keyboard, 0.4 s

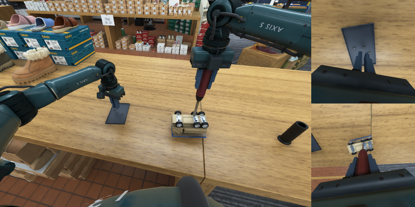R 164 256 381, 0 100 -1, 100 0 -4, 29. L -202 456 488, 0 100 0, -92 0 40, 8. Base. Head 13 42. Camera 506, 0 67 74, 100 0 0

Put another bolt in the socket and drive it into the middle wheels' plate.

R> d1 f3 x29
